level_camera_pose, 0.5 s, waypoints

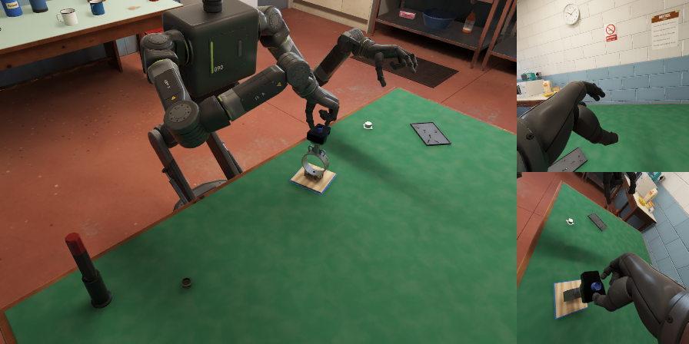R 185 618 966, 1 100 1, 95 -1 33, 20, tips 15 22 124, 15 70 125, 6 43 73, -10 41 66, -21 39 59. L 446 549 1137, 28 60 -75, -75 62 21, 80, tips 15 1 124, 24 -94 125, 6 -94 125, -10 -40 66, -21 -39 60. Base. Camera 835, 0 64 77, 100 0 0
R546654491501600501595499533020t500500500i500500500m500500500r500500500l500500500 L612637534528560425425562521080t500500500i500500500m500500500r500500500l500500500 B500500500

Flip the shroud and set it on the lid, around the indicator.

R546646491501600501595499533018t500502500 L612637534528560425425562522080l500500499
